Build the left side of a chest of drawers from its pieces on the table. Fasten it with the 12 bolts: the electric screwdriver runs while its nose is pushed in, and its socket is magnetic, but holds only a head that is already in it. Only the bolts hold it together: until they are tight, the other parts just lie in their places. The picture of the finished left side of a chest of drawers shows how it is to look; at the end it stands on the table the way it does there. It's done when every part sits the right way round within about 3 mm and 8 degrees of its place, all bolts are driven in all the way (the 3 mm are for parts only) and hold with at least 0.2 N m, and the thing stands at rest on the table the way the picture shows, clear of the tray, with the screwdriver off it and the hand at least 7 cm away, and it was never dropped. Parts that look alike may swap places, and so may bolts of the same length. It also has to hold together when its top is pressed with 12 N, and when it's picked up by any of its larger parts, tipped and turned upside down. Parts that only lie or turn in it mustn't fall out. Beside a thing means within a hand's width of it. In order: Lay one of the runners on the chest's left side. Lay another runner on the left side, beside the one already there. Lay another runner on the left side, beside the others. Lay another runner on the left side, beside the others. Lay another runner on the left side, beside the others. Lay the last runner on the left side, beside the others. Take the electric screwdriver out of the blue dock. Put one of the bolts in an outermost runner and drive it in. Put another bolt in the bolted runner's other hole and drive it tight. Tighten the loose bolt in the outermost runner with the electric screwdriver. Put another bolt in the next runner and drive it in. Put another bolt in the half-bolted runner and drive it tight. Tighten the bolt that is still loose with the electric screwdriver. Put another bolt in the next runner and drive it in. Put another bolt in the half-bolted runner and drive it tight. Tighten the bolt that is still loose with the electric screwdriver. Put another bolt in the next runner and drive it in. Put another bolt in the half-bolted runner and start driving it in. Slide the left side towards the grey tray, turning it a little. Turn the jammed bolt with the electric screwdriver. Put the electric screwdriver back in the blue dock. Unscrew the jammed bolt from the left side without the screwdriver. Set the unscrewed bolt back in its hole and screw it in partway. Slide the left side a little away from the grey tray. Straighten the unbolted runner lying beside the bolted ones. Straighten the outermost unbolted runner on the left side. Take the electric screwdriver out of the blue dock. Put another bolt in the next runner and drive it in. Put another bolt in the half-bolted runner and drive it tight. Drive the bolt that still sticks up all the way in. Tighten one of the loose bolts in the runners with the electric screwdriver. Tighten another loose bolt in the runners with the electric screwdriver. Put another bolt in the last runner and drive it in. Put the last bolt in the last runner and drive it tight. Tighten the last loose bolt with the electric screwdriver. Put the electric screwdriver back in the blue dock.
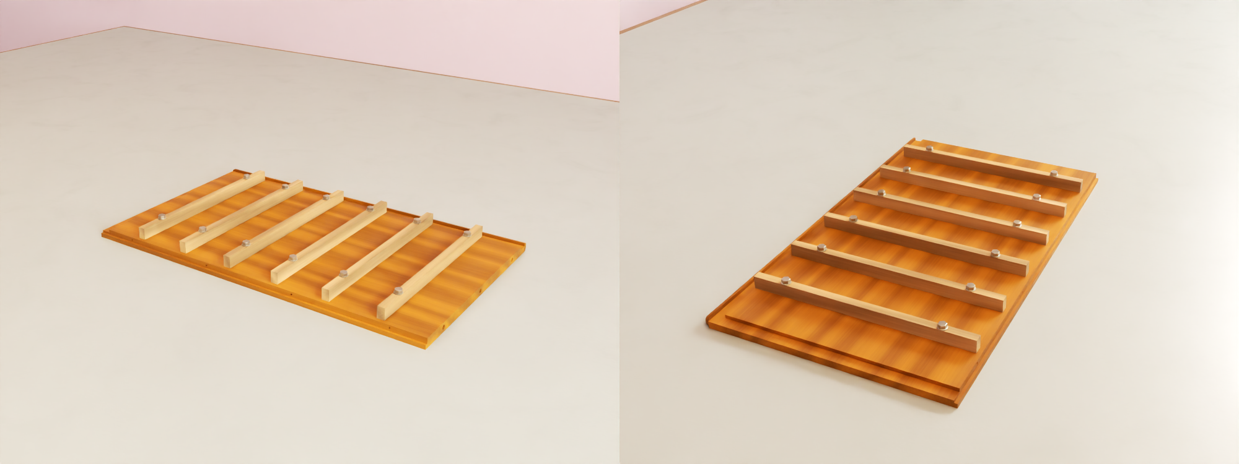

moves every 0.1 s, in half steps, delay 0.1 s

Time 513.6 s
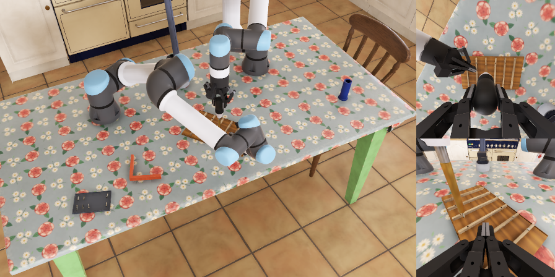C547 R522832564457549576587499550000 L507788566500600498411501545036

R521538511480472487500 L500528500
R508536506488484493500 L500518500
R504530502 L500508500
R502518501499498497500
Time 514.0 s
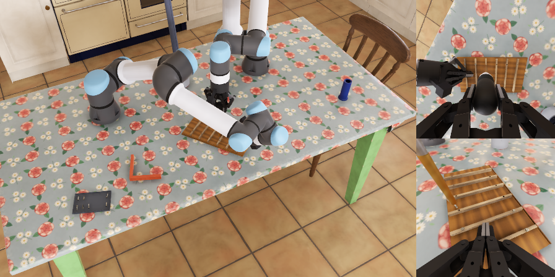C547 R527840566448564556574500568000 L507795566500600498411501545036

R500510500
hold
hold
hold
hold
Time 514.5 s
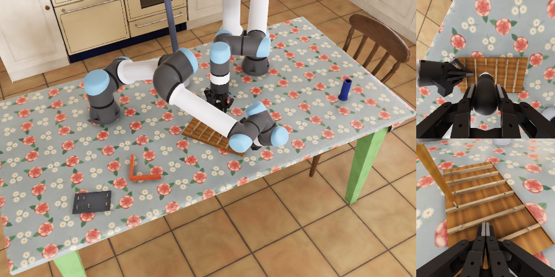C547 R527841566448565556573500568000 L507795566500600498411501545036

hold
hold
hold
hold
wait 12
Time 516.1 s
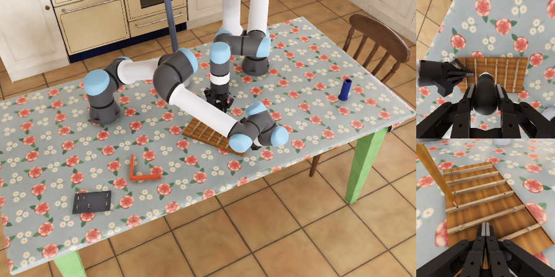C547 R527841566448565556573500568000 L507795566500600498411501545036

hold
hold
hold
hold
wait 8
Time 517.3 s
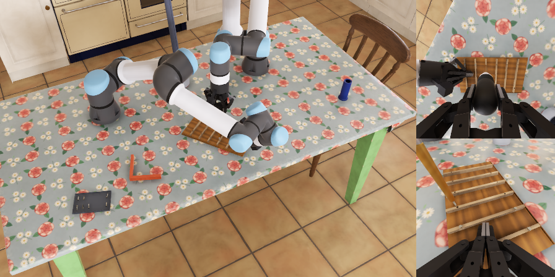C547 R527841566448565556573500568000 L507795566500600498411501545036

hold
hold
hold
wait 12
L500502500
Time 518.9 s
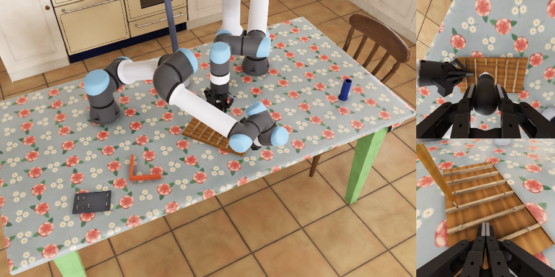C547 R527841566448565556573500568000 L507795566500600498411501545036

L502504501
L502504501
L500504500
L500504500
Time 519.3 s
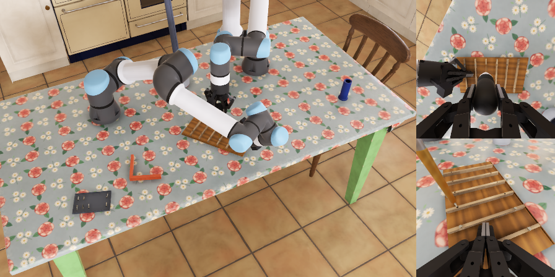C547 R527841566448565556573500568000 L507796566500600498411501545036

L500504500
L500504500
L500504500
L500504500
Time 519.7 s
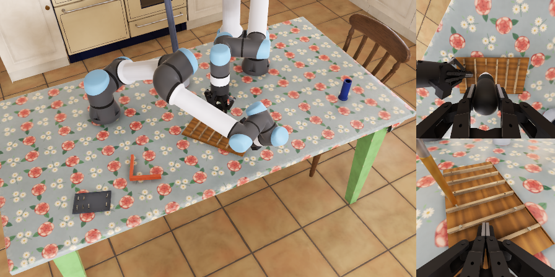C547 R527841566448565556573500568000 L507798566500600498411501545036

L500504500
L500506500
L499506502
hold
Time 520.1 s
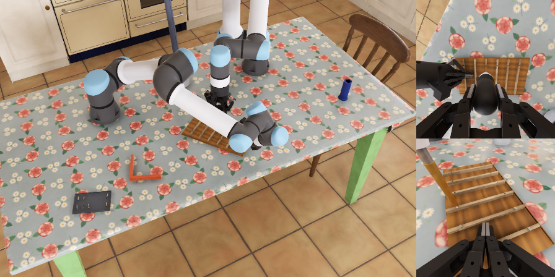C547 R527841566448565556573500568000 L507799566500600498411501545036

L500500500
L500500500
L500502500
L501502498
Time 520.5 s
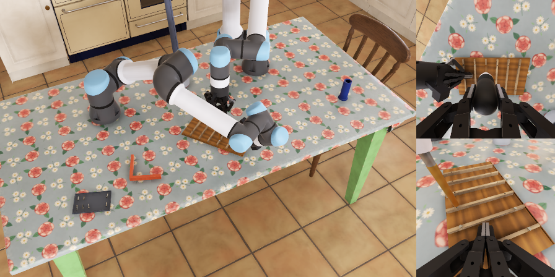C547 R527841566448565556573500568000 L507800566500600498411501545036

hold
L503502499
L502502501
L501500503
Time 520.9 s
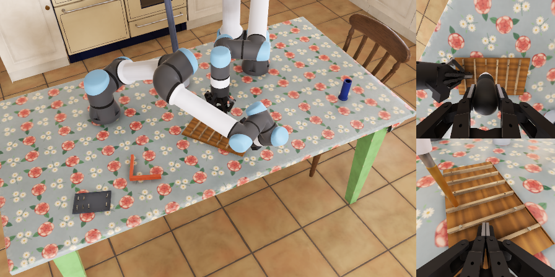C547 R527841566448565556573500568000 L507800566500600499411500545036

L500500504501500498500
L498500504
L497500501
L496502498
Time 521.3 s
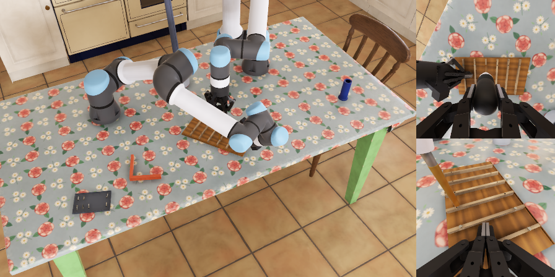C547 R527841566448565556573500568000 L507800566500600498411501545036

L499500497
L499500497
L501500498
L503500499
